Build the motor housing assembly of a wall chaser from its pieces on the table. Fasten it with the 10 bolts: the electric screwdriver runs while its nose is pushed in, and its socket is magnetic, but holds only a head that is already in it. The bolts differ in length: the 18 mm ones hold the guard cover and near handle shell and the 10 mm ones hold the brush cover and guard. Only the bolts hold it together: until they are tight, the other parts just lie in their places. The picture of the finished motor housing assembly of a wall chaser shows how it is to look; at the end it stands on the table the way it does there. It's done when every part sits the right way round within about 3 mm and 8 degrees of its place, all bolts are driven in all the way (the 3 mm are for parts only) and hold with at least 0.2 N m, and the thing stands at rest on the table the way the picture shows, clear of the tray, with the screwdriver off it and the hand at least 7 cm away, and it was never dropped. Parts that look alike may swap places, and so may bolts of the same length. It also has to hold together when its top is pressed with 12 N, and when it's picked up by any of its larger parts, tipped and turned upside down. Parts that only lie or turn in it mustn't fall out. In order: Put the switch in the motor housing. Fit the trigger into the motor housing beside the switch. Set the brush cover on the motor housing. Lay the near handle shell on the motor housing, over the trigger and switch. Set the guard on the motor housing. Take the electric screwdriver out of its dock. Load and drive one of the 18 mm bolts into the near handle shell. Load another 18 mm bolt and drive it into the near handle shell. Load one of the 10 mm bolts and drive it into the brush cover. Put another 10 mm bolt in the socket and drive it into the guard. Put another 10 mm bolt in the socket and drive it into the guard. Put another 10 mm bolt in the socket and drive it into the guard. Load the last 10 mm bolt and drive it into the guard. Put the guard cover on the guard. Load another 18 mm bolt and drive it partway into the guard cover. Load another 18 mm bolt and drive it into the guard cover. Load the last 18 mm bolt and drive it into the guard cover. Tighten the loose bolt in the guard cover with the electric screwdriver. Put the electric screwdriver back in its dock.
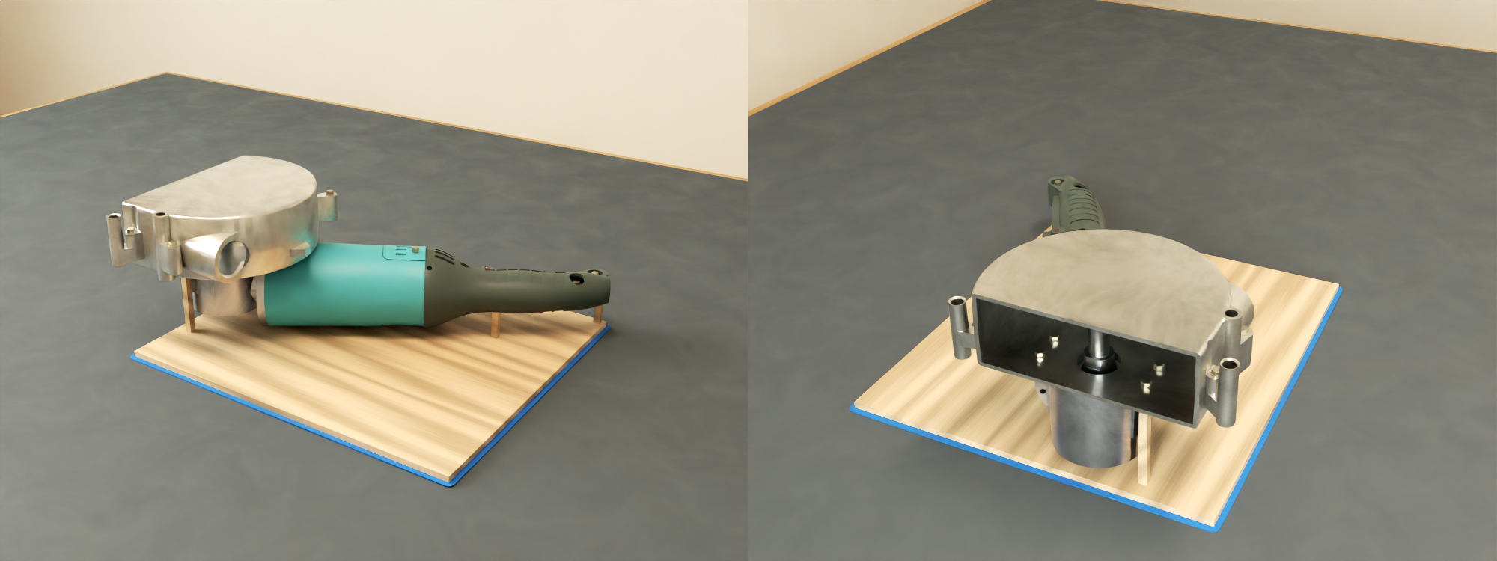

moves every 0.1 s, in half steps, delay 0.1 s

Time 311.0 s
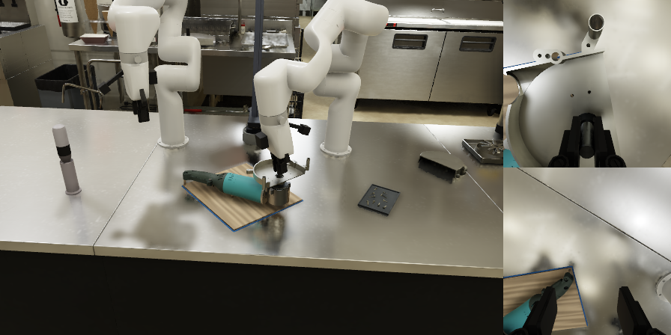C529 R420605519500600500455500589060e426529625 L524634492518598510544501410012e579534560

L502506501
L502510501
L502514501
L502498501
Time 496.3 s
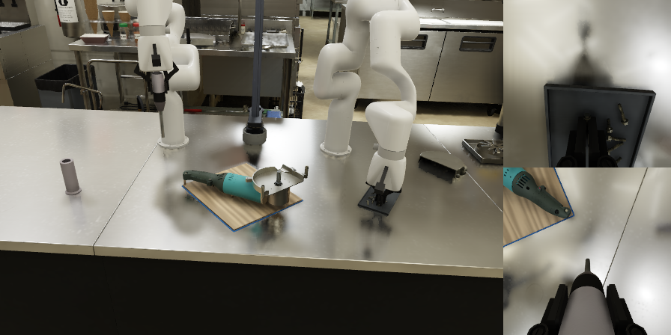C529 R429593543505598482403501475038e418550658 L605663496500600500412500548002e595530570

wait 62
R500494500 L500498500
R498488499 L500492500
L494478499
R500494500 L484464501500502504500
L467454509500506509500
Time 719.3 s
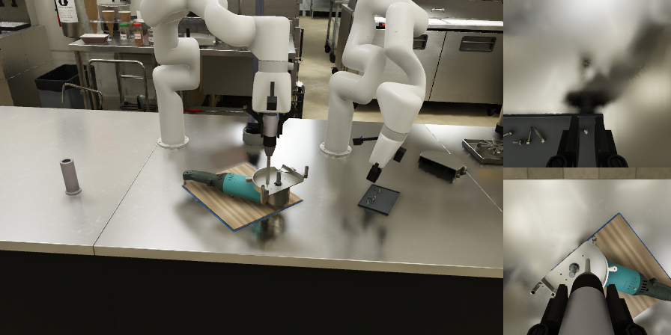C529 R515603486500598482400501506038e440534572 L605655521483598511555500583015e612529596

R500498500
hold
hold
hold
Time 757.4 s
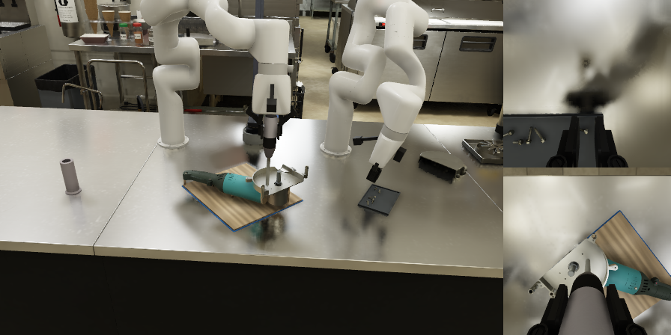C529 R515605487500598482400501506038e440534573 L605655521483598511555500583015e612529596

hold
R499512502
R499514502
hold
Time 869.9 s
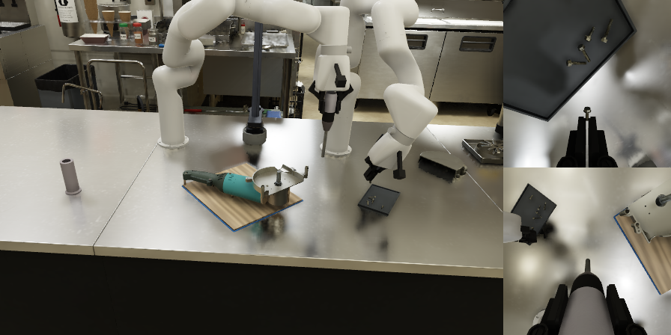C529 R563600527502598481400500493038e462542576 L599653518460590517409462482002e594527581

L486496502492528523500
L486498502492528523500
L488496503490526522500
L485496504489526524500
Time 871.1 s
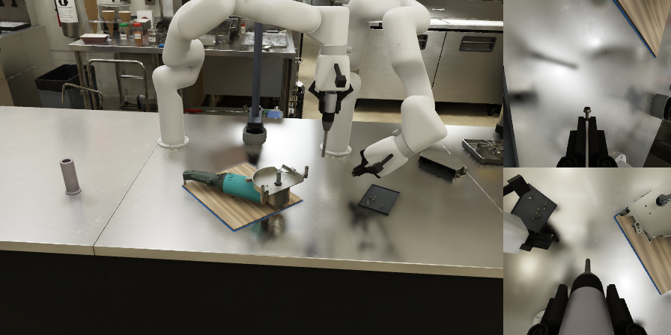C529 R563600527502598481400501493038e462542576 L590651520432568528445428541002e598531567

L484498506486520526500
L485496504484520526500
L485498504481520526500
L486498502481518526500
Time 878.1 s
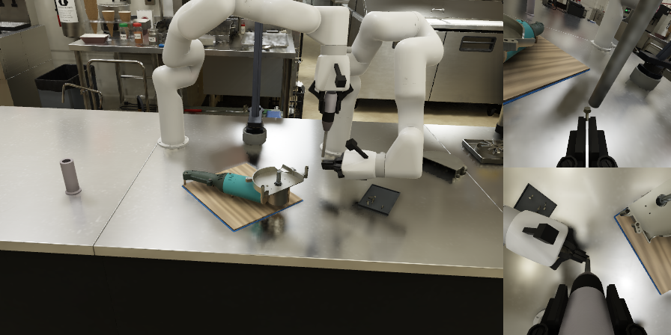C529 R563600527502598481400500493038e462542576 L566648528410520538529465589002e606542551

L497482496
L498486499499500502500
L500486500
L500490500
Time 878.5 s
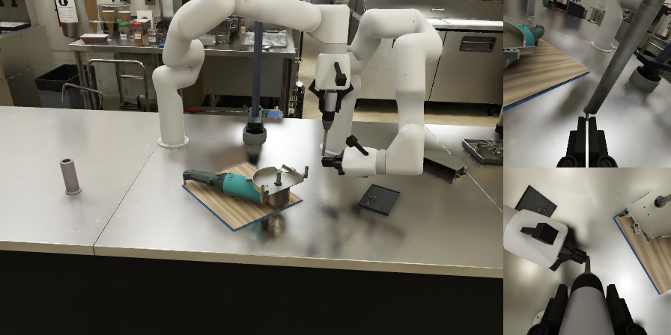C529 R563599527502598481400500493038e462542576 L566646527410521538529466589002e605540553

L500492500
hold
hold
hold
hold
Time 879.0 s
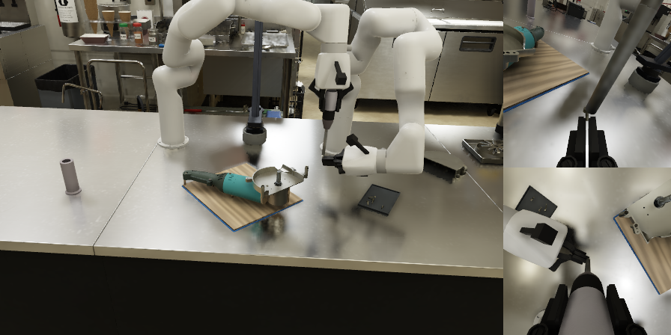C529 R563599527502598481400500493038e462542576 L566645527410521538529466589002e605540553

hold
R501510503
hold
hold
hold
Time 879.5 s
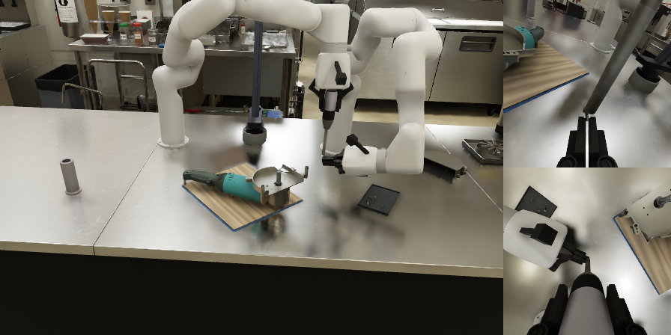C529 R563599527501598480400500493038e462542576 L566645527410521538529466589002e605540553

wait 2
L500500500
L500502500
L500502500496500503500
L500502500484500506500
L498500499476500509500
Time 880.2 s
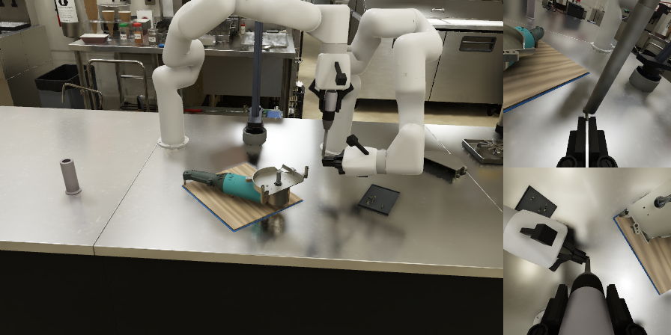C529 R563599527502598481400500493038e462542576 L566646527409521537530471591002e606540553

L498498499473500511500
R500506500 L499498497473500511500
L499498497473500510500
L499498497481500507500
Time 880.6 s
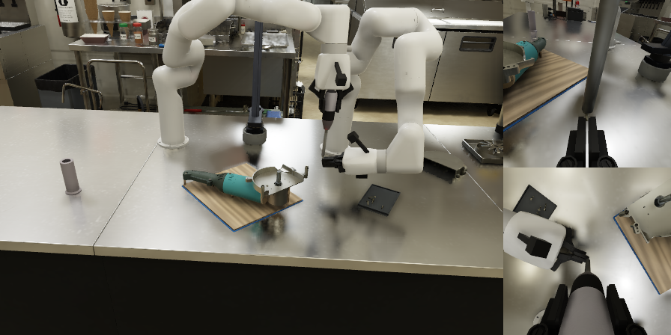C529 R563599527501598481400500493038e462542576 L566646527408521533532492594002e607540554

hold
hold
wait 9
R502506501501504498500
R500502500501542498500
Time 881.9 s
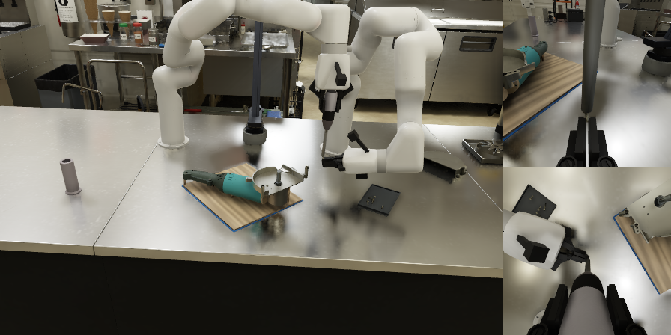C529 R563599527501598481400500493038e462542576 L566646527408521532532495595002e607539554

R497500501501590498500
R497500501501616498500
R499500502500622500500
R501500503500614500500
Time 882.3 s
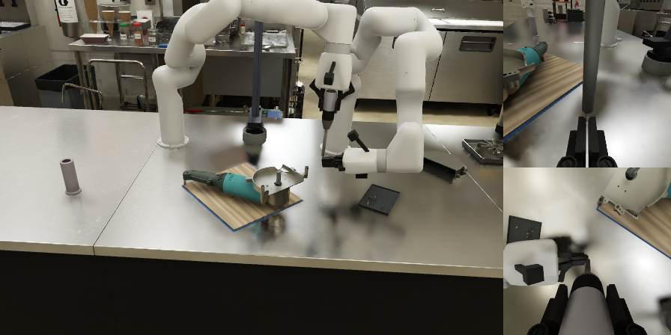C529 R562599527490598484416500554038e472549576 L566646527408521532532495595002e607539555

R502500505498602499500
R500500504500568500500
R501500503500522500500
R503500499501462498500
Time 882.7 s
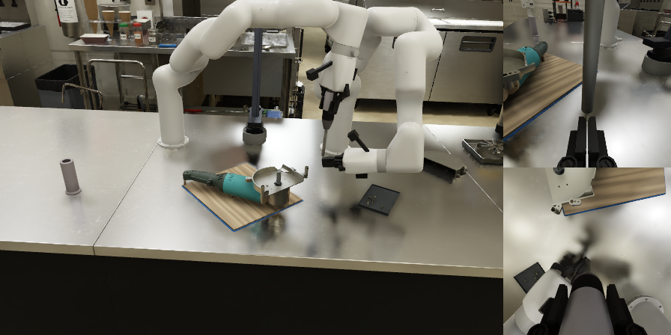C529 R562599527483598492461501592038e479558575 L566646527408521532532495595001e607539554

R503500499501412498500
R501500498501386498500
R500500500500382500500
R500500500500416500500
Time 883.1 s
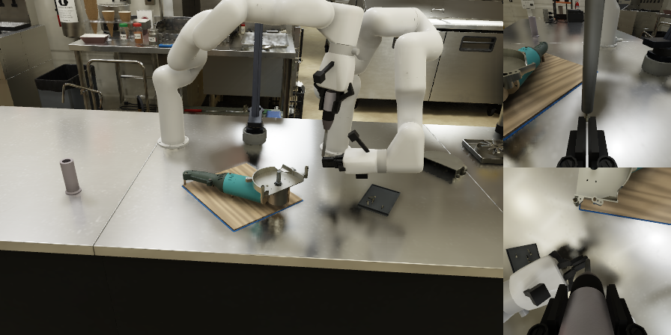C529 R562599527491598483414501551038e468546577 L566646527408521532532495595002e607540554

R500500500502456501500
R501500498503492499500
R500500500500514500500
R500500500500516500500
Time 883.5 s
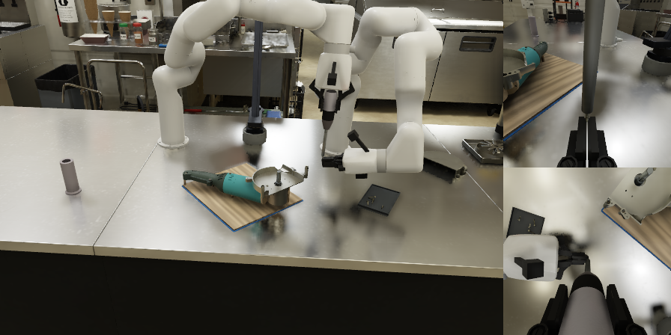C529 R562599527496598482404501527038e466545577 L566646527408521532532495595001e607539554

hold
hold
hold
L500498500499500502500
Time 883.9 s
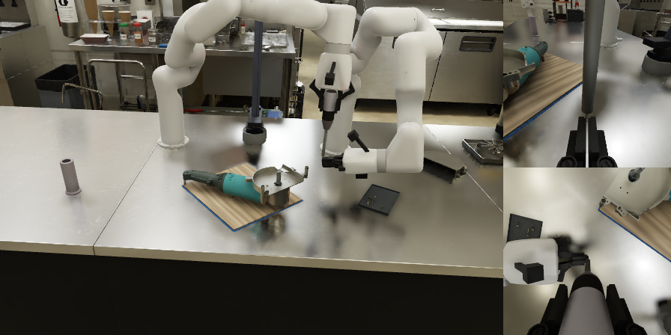C529 R562599527495598482405501532038e467545577 L566646527408521532532495595002e607539554

hold
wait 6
R500500500500504500500
R500500500500540500500
R499500502500586500500
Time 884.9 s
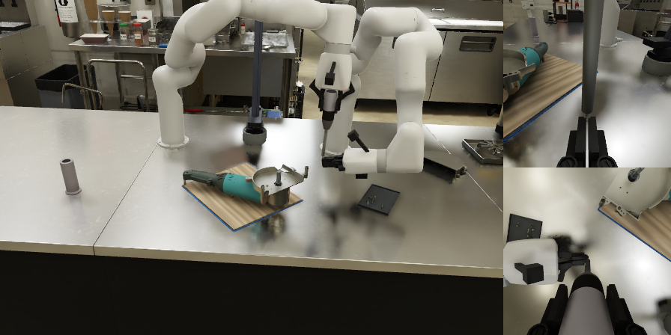C529 R562599527494598482407501536038e468546576 L566646527408521532532496595002e607539554

R499500502500614500500
R501498503500618500500
R503500504498586499500
R503500504498544499500
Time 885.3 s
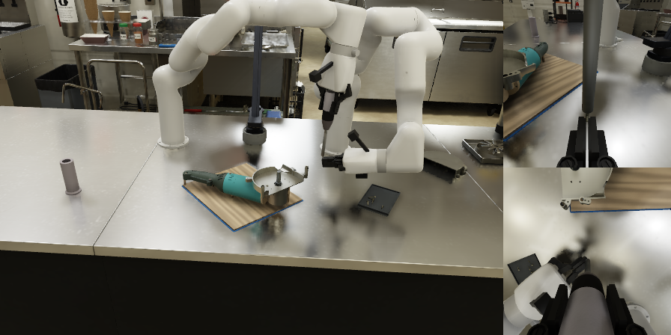C529 R562599527483598492459500591038e480559575 L566646527408521532532496595002e607539554

hold
R503500499501502498500
R501498498501462498500
R501498498501414498500e444430502
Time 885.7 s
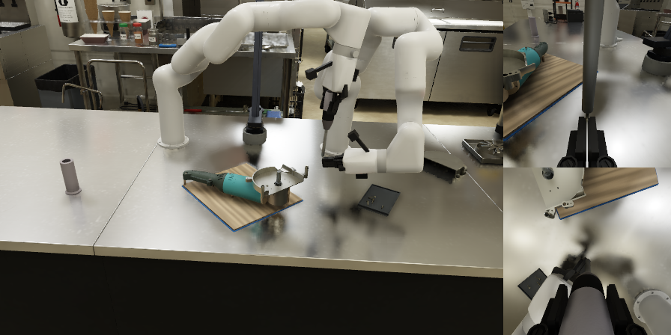C529 R562599527482598493466501594038e480559575 L566646527408521532532496595001e607539554

R501498498501386498500
R503498499501380498500
R503498499501380498500
R503498499501380498500
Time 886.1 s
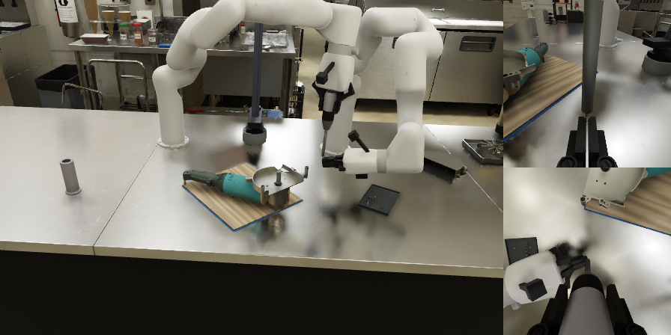C529 R562599527492598483409500541038e466545576 L566646527407521532532496595002e607540554

R501498498501410498500
R500498500501450498500
R500498500500488500500
R500498500500512500500
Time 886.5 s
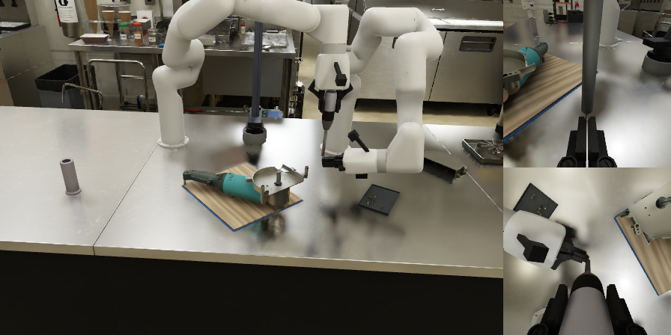C529 R562599527503598482401501487038e461541576 L566646527408521532532496595001e607539554

R501498498500516500500
hold
R501498498
hold
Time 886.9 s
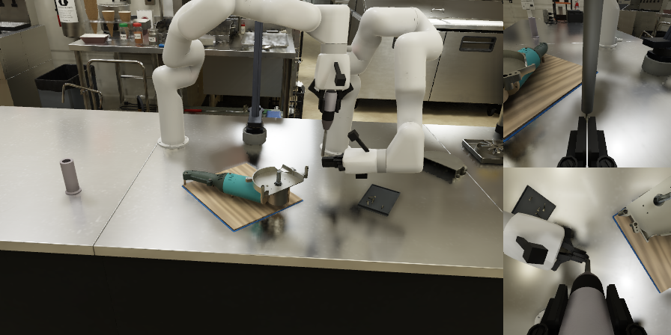C529 R563599527501598482400500495038e462542576 L566646527408521532532496595001e607539554

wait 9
L499500502
L499502502
hold
hold
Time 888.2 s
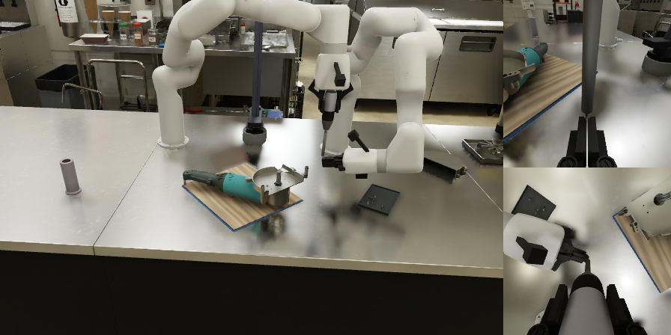C529 R563599527502598482400501495038e462542576 L566646527407521532532496595001e607540554

hold
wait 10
L500502500
L500504500
L500508500503500499500
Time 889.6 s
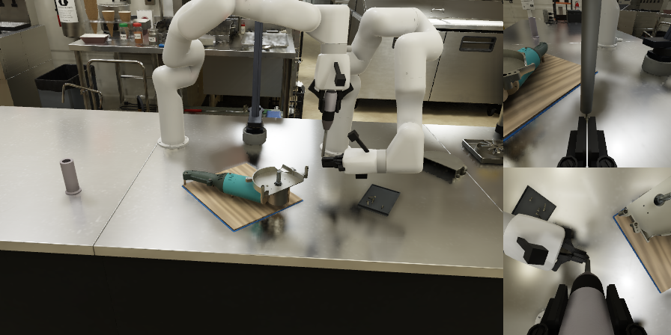C529 R563599527502598482400501495038e462542576 L566646527408521532532496595001e607540554

L500510500505500498500
R500500500 L500510500511500496500
R502500501500498500500 L501510503516500494500
R502502501 L501506503521500492500
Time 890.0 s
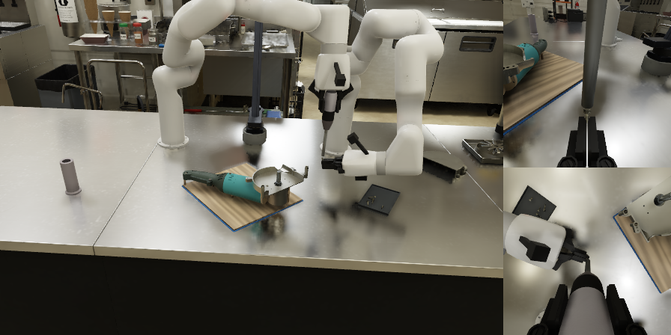C529 R563599527502598482400501495038e462542576 L566648527408521533532490594001e607541552

R502500501500498500500 L502504505524500491500
R502500501500498500500 L501502503524500491500
R502500501 L501502503521500492500
L499500502516500494500
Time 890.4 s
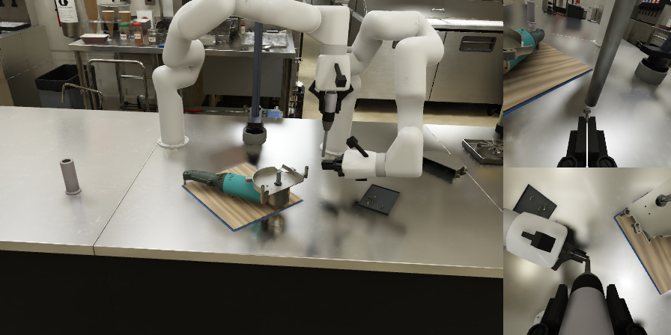C529 R563600527502598482400501493038e462542575 L566649528409520536530472591001e607542551

L499500502511500496500
L499500502
hold
hold
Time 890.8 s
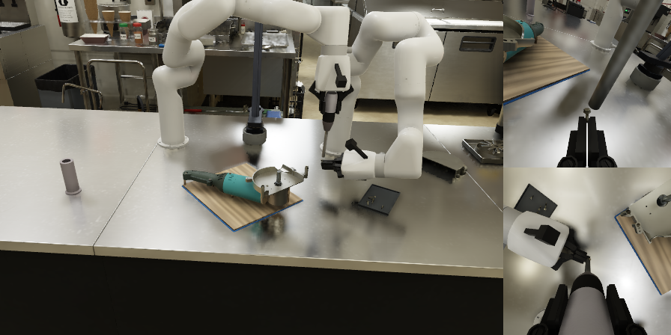C529 R563600527502598482400501493038e462542575 L566649528410520538530466589001e607542550

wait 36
L501498498
L502490496
L502484492
L501482494
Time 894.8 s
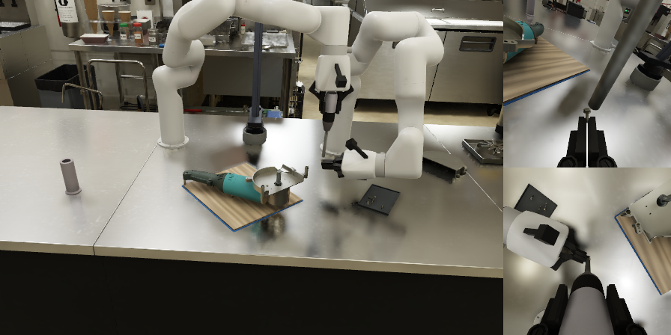C529 R563600527502598482400501493038e462542575 L566648528410520538530466589001e606541551

L501484498
L500486500
L500490500
hold
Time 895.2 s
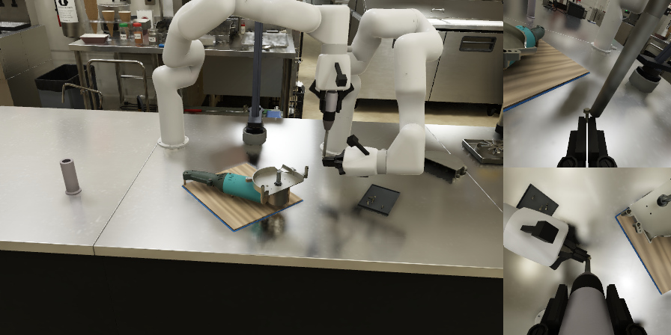C529 R563599527503598482400501493038e462542576 L566645527410521538529466589001e606540553

hold
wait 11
L501502503
L501504503496500503500
L501502503486500507500
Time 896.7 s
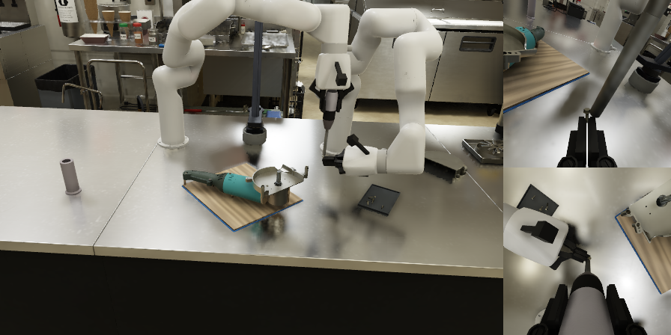C529 R563599527502598482400501493038e462542576 L566645527410521538529466589001e606540553

R496504498 L500500500476500509500
L498498499472500509500
L499498497473500510500
L501498498473500510500
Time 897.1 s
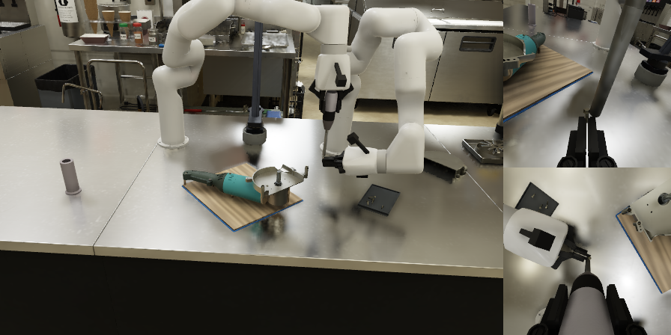C529 R563599527503598483400502493038e461542575 L566646527408522534531483594001e606539554

L502498501481500509500
L502498501
L502498501496502503500
hold
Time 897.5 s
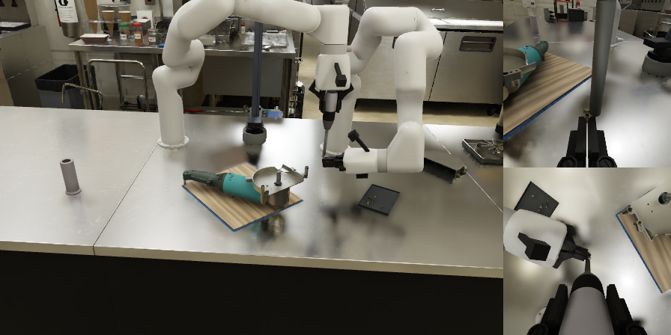C529 R563599527503599483400502493038e461542575 L566646527408521532531495595001e607539555

hold
hold
hold
hold
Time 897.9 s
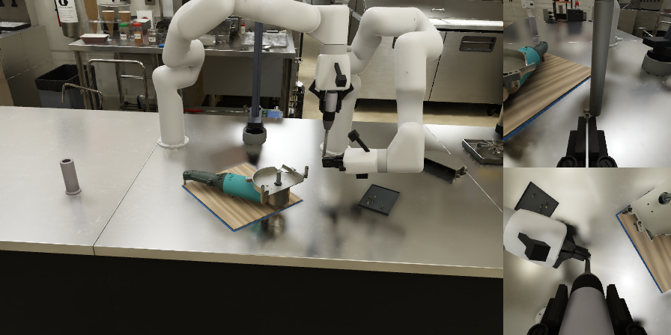C529 R563599527503599483400502493038e461542575 L566646527408521532532495595002e607539555

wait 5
L502498501507500499500
L502500501518500495500
L502502501519500493500
L501500503508500497500
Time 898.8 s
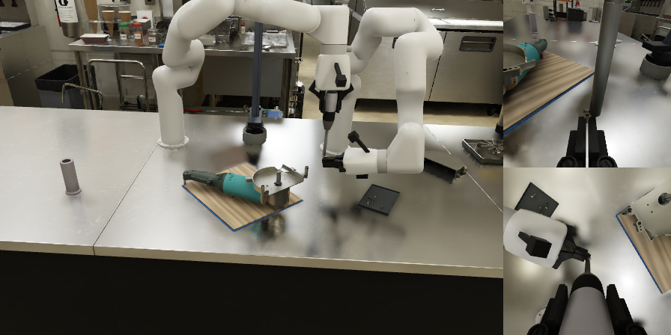C529 R563600527503598483400502493038e461542575 L566646527408521534531486594002e607540554

L501498503495500502500
L502498501484500506500
L501498498483500508500
hold
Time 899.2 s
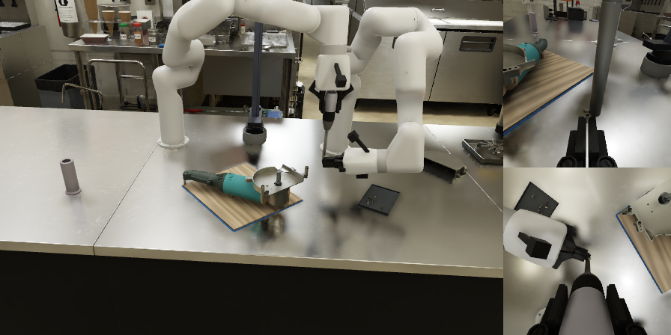C529 R563600527503598483400502493038e461542575 L566646527408521532531494595002e607539554

hold
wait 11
L502500501
L502502501
L502506501
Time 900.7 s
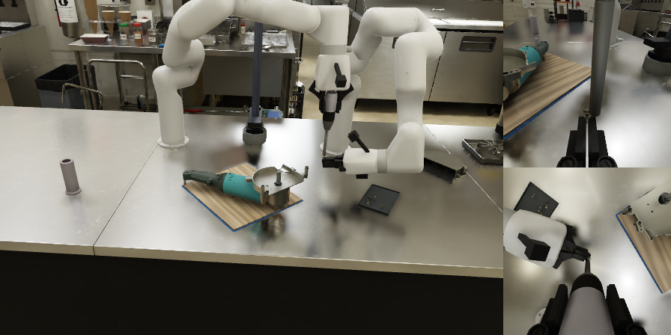C529 R563600527503598483400502493038e461542575 L566646527407521532531495595002e607540554

L502508501505500498500
L501510503511500496500
L501510503516502494500
L500510504521502492500e492508485
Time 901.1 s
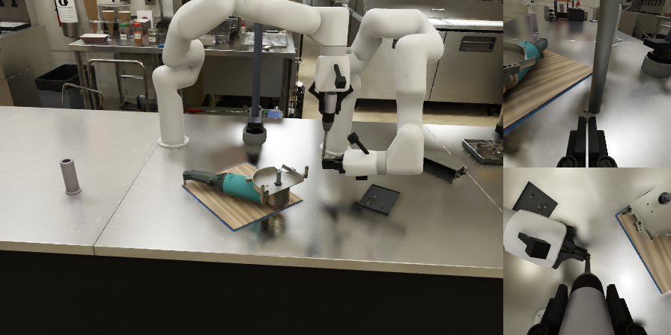C529 R562600526502598482400501493038e462542575 L566648527408521533531487594002e607541553

R505494504498498499500 L501504503524500491500
L500502504524500491500
L501504503521500492500
L498504504515500496500
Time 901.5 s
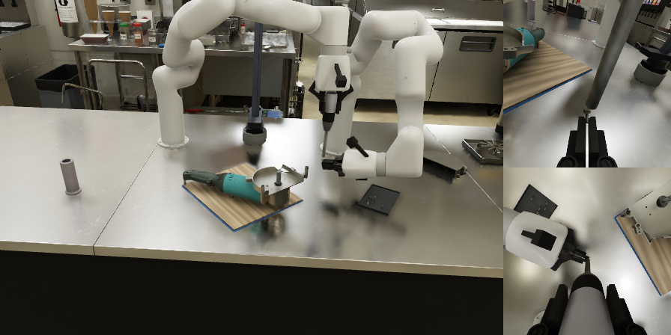C529 R563600527502598481400501493038e462542576 L566649528409520537530470590002e606542550

L500500500510500498500
hold
hold
hold
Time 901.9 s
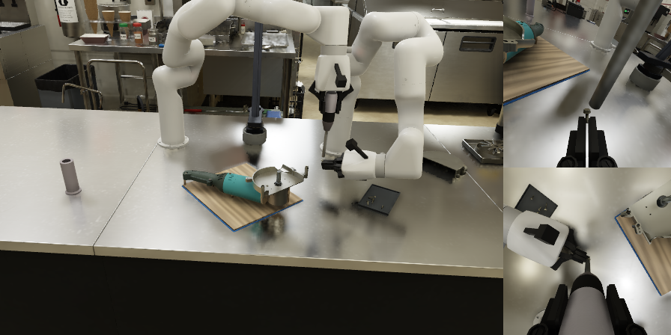C529 R563600527502598481400501493038e462542576 L566649528410520538530466589002e606542550

hold
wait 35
L500498500
L502490496
L503482495
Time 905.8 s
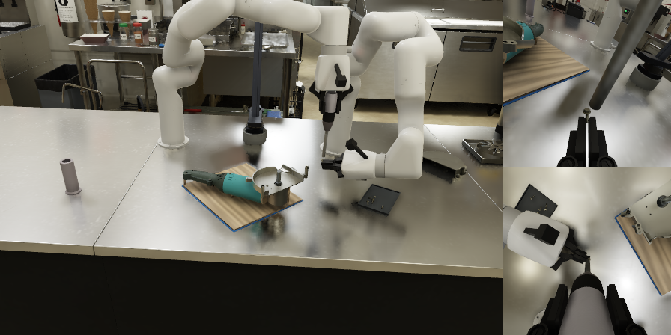C529 R563600527502598481400501493038e462542576 L566648528410520538530466589002e606542550

L503480495
L501484498
L500486500
hold
